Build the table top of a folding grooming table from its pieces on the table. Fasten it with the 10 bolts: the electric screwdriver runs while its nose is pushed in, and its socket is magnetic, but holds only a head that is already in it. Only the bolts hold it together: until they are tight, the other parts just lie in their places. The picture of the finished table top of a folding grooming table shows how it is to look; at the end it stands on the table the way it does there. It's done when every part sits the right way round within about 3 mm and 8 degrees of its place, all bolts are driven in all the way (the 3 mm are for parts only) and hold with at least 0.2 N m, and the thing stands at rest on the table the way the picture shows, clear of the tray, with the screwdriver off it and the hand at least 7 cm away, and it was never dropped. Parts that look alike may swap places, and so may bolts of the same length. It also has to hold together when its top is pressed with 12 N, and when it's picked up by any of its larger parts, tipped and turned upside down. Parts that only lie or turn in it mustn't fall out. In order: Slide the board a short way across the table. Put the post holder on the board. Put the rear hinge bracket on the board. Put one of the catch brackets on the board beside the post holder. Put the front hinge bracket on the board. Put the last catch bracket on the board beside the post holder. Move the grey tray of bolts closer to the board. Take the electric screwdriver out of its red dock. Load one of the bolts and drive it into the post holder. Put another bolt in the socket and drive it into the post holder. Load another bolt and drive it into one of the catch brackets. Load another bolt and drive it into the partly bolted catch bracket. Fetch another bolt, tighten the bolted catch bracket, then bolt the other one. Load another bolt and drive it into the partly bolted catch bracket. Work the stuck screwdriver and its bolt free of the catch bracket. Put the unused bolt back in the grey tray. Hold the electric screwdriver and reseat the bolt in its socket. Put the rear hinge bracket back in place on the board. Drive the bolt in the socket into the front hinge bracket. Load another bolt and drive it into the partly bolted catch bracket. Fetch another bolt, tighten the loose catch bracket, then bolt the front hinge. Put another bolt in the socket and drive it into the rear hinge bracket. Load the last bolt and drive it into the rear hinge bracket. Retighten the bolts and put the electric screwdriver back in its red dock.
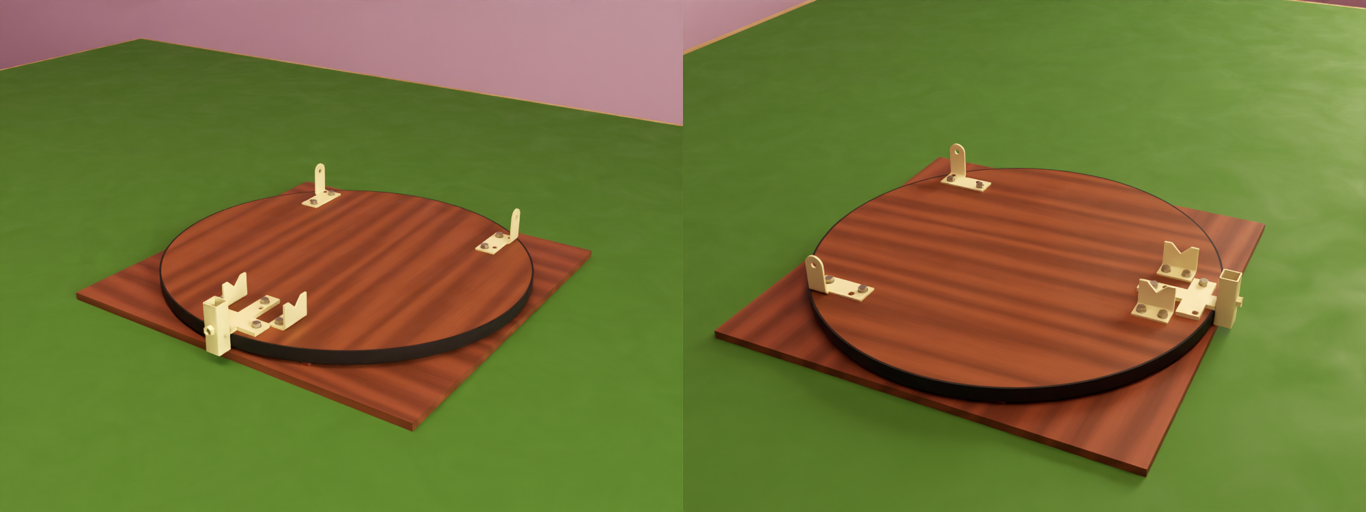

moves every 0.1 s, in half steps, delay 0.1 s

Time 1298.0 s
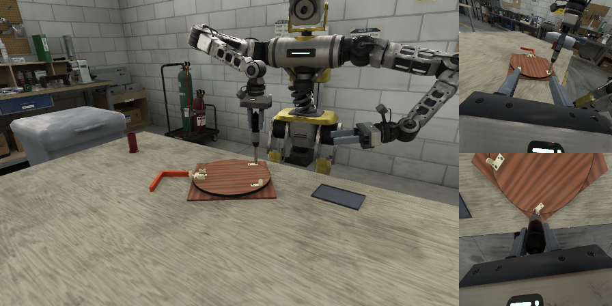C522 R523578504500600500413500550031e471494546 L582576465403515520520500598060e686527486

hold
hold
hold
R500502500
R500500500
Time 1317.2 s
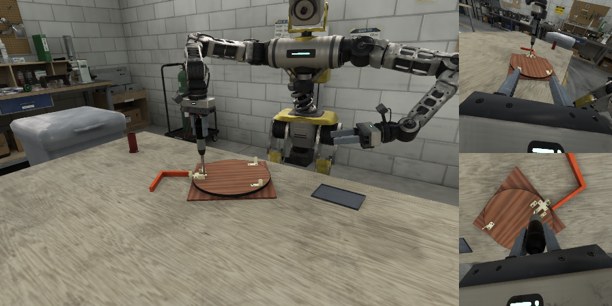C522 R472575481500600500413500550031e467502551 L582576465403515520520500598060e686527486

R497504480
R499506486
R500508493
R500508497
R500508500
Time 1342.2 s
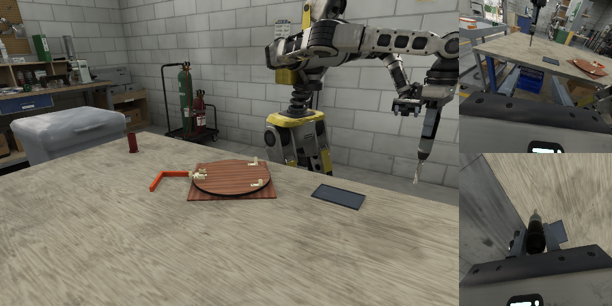C522 R634561425500600500426500433031e568499459 L684576533451515414413500549060e704516627

R484498495499504498500 L496500488500504500500 B500500563
R480498493499504498500 L495500486500504500500 B500500557
R475498489500504500500 L495500484500504500500 B500500551
R473498487501506502500 L496500481500506500500 B500500545
R475498486500506500500 L496500481500506500500 B500500539
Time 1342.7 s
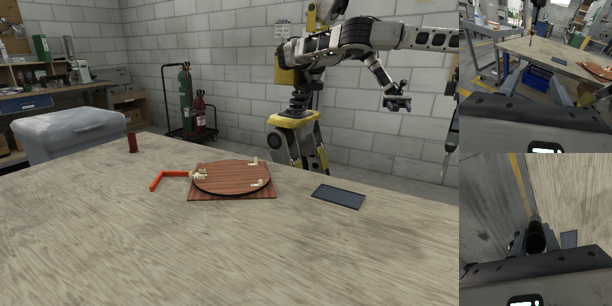C522 R659561436500600500439500421031e588499455 L689576552467515407406500533060e689519651

R475498486500506500500 L496500481500506500500 B500500532
R471498484500506500500 L496500478500506500500 B500500525
R470498482500506500500 L498500477500506500500 B500500518
R470498482500506500500 L497498475500506500500 B500500510
R468498484500506500500 L495498476500506500500
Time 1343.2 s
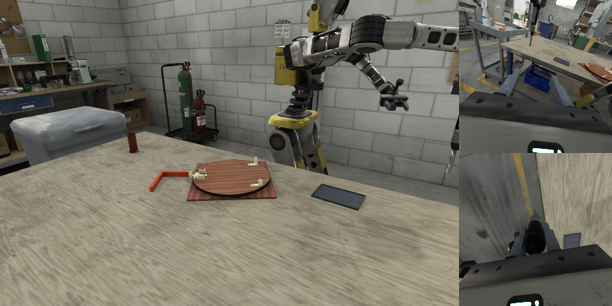C522 R665561439500600500443500418031e595498452 L690576556471515405404500529060e681524660

R470498482500506500500e473492490 L496500478500506500500e511512485
R478498487500506500500 L498500484500504500500
R491498494 L499500491500502500500
R497498500
hold
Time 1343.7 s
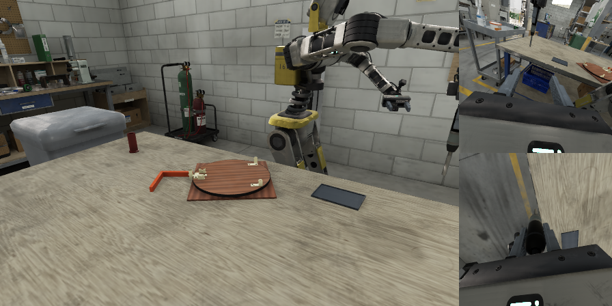C522 R660561436500600500439500421031e589497450 L689576552468515407405500533060e682527657

R497498500 L500500500
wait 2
L500500500
hold
B495500501
R504498502 L501500504 B482500505
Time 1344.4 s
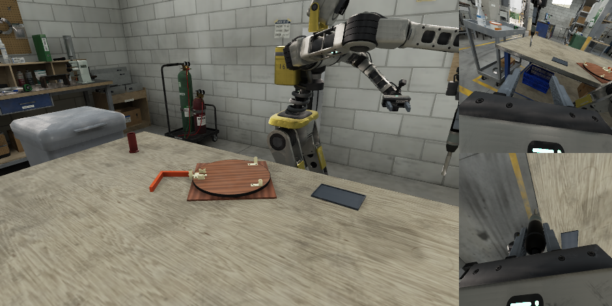C522 R659561436500600500439500421031e589497450 L689576552468515406405500532060e682527657

R508496507500498500500 L500498510500498500500 B466500509
R509494513 L499498516500496500500 B454499513
R511494512499498498500 L498498514 B448499514
R509498506 L500498507500498500500 B450499513
R504498502500498500500 B460500511
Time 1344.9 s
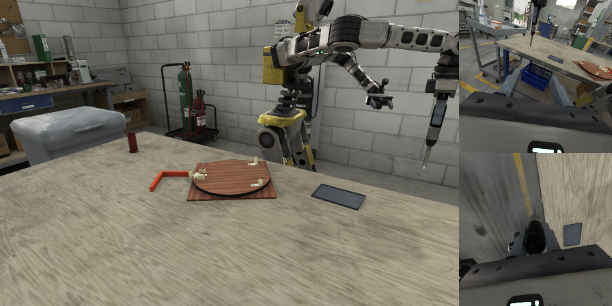C522 R652561451500600500443500418031e581497462 L676576568473515405404499528060e664525672

R498498497500500500500 L500502497 B475500507
R493502490 L502504489500502500500
R485502486500504500500 L500502483500504500500 B500500496
R480500483501506502500 L500500480500506500500 B502500489
R473498483500506500500 L497498480500506500500 B501500482
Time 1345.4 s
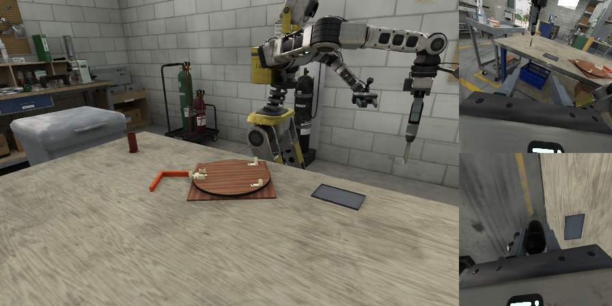C522 R643561458500600500444500417031e572497468 L666576576474515405404500526060e653526680

R471496484500506500500 L496498478500506500500 B500500475
R471498484500506500500 L495500476500506500500 B499500469
R471500487500506500500 L495500479500506500500 B499500463
R471498487500506500500 L493500480500506500500 B500500457
R472498488500506500500 L495500479500506500500 B500500450
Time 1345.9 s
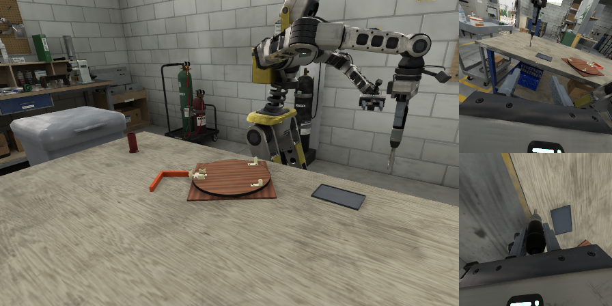C522 R622561447500600499432500427031e553497465 L663576559459515410409500541060e664530667

R473498490500506500500 L495500479500506500500 B500500445
R471498491500506500500 L493500483500506500500 B500500440
R472496493 L492500486500504500500 B500500436
R476498495500504500500 L492500486500504500500 B500500431
R478498497500504500500 L491500487500504500500 B500500427
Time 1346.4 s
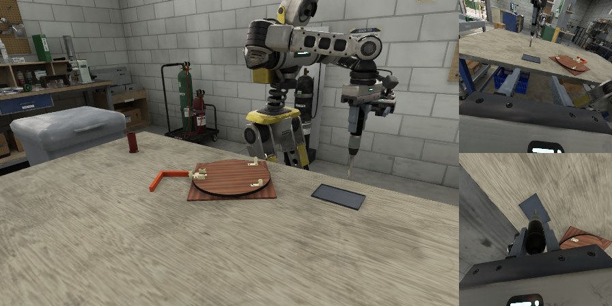C522 R584561436500600500415500447031e521497470 L653576534437515424423499564060e679534639

R478498501500504500500 L491500487500504500500 B500500423
R481498501500504500500 L492500489 B500500421
R484498502 L492498493499502498500 B500500418
R487498502501502502500 L495500496499502498500 B500500416
R490498503500502500500 L495500496500502500500 B500500415
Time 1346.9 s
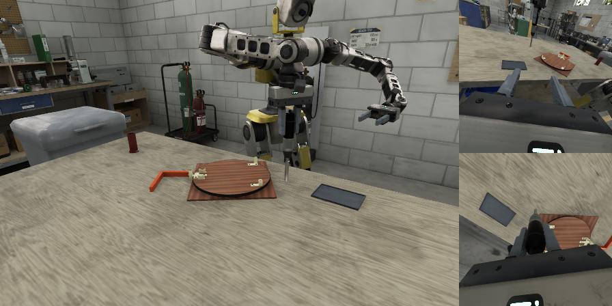C522 R535561437500600499403500477031e484498489 L631576508416515447447500585060e689536601

R492498503500502500500 L495500496 B500500415
L496498498500502500500e501494492 B500500415
R496496501 B500500415
B500500415
R500498500 B500500416
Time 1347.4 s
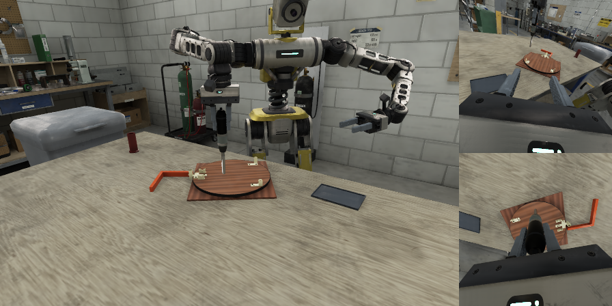C522 R487561454500600500400500509031e456498519 L601576490404515478478500598060e687535558

R506498498 L504500502 B500500419
R509498496 L507500502500498500500 B500500422
R510498493500498500500 L508500501500496500500 B500500425
R510498490 L508500501 B500500428
R512498489500496500500 L511500502500498500500 B500500432
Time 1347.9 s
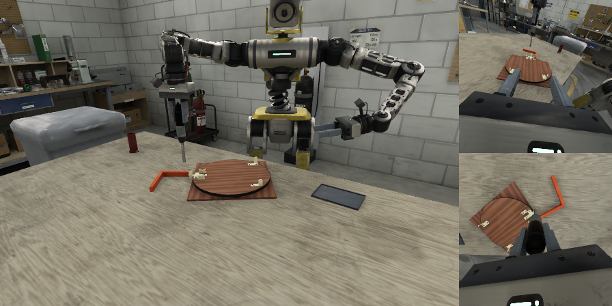C522 R452561481500600500408500538031e442498552 L572576483401515506507500600060e673535523

R513498488500496500500 L513500501500496500500 B500500436
R512498486500496500500 L516500501500496500500 B500500441
R514498482500496500500 L516500501500496500500 B500500446
R515498479500496500500 L516500498500494500500 B500500452
R515498477500494500500e511492477 L518500497500494500500 B500500458
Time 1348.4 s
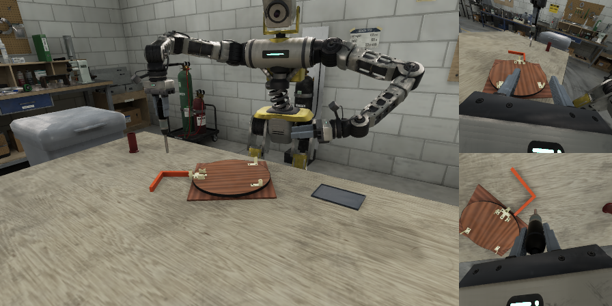C522 R434561505500600500417500556031e438498577 L551576483405515526527500596060e658533501

R517496475500494500500 L520500497500494500500 B500500465
R516496474500494500500 L522500496500494500500 B500500471
R516498474500494500500 L522500496500494500500 B500500477
R516498474500494500500 L520500497500496500500 B500500484
R516498471498494501500 L522500496500496500500 B500500491
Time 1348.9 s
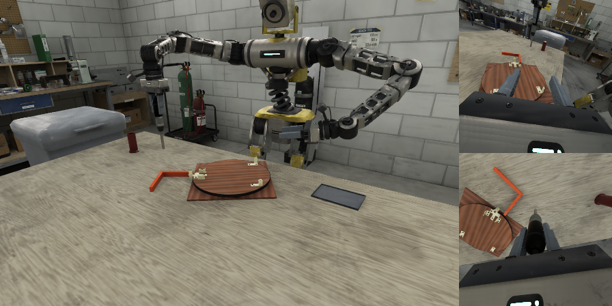C522 R428561515500600500421500562031e440497586 L543576484407515533533500594060e650530492

R518498470500494500500 L524500495500494500500
R516498474500496500500 L520500497500494500500
R511498482500496500500 L514500499500496500500
R506498491 L507498500500498500500
R502498496 L504500499
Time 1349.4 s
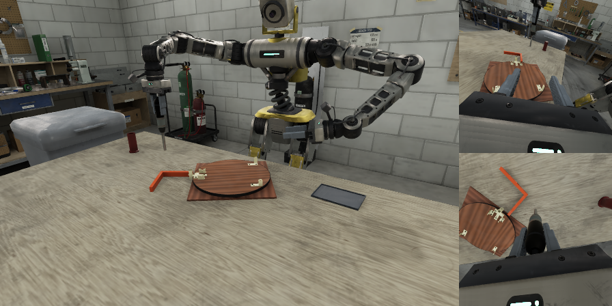C522 R431561511500600500419500559031e442497581 L547576483406515530530500595060e652527493

hold
hold
hold
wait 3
R497498502500502500500
R490496510500506500500
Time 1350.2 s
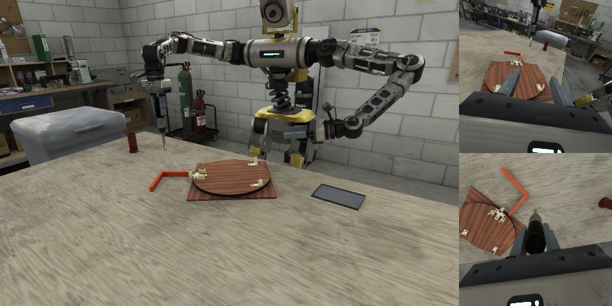C522 R431561510500600500419500559031e442498581 L547576483406515530530500595060e652527493

R479494523500514500500
R465490538500526500500
R452486550500534500500
R443484561500540500500
R438484568500544500500
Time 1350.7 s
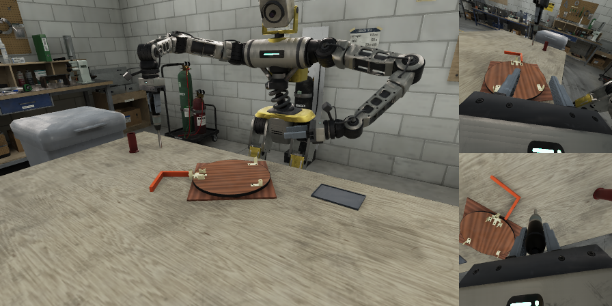C522 R424560517500600500431500572031e440497587 L547576483406515530530500595060e652527493

R435482567500546500500
R435482567500544500500
R435482567500544500500e495494544
R436482569501544502500
R438482568501546502500
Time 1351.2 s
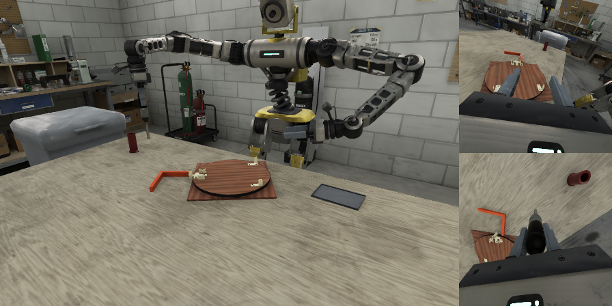C522 R407556536500600499465501594031e437497601 L547576483406515530530500595060e652526493

R437482566500546500500
R434484566500544500500
R434490566500544500500
R435496567500544500500
R436500569501544502500
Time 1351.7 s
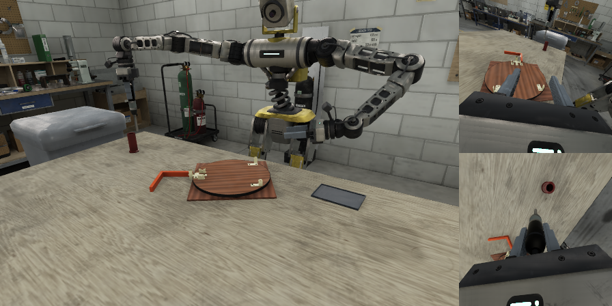C522 R389552554500600500507500600031e437497608 L547576483406515530530500595060e652526493

R442500562501542502500
R448500551500536500500
R463502534500524500500
R477502519501514502500
R490500510
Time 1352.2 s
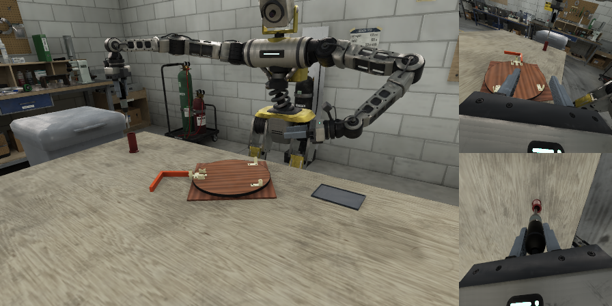C522 R375553569500600500540500592031e436500607 L547576483406515530530500595060e652526493

R497498502500502500500
hold
hold
R502496499
hold
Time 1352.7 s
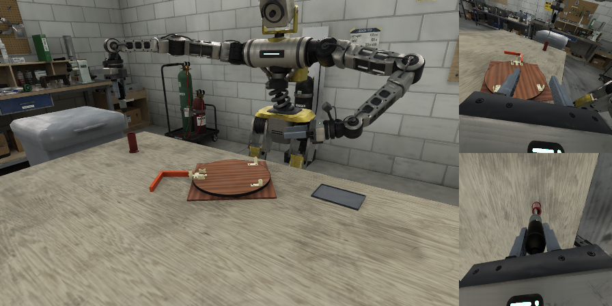C522 R373553570500600500543500590031e436501605 L547576483406515530530500595060e652526493

hold
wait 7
R503500500
R507506500
R510514497
R513526498
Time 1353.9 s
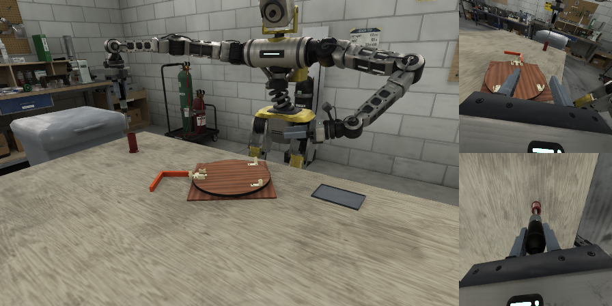C522 R374554570500600500543500590031e436501607 L547576483406515530530500595060e652526493

R514540499e499506523
R512550499
R507554500
R504558499
R500554500
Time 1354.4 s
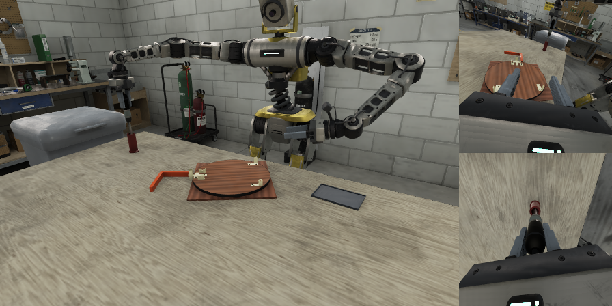C522 R377566569500600500543500590031e436503611 L547576483406515530530500595060e652526493

R500546500
R500536500
R500528500
R500522500
R502520499
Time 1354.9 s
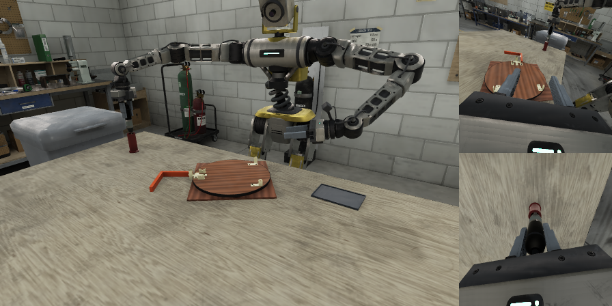C522 R377578569500600500543500590031e435509610 L547576483406515530530500595060e652526493

R500516497
R499512498
R500506500
R500502500
R500500500
